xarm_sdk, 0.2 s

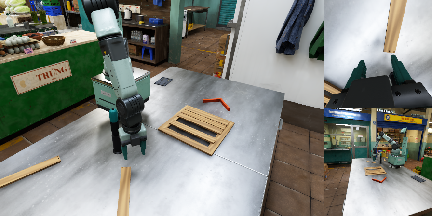R 329 -311 87, 1 0 -100, -58 -82 -1, 61. Camera 711 -725 649, -45 72 -53, 84 54 2
arm.set_servo_cartesian([329.2, -311.5, 87.4, -179.7, -0.2, -35.3])
arm.set_gripper_position(552)

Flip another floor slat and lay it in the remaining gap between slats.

arm.set_servo_cartesian([307.4, -328.8, 77.9, -179.8, 0.0, -43.7])
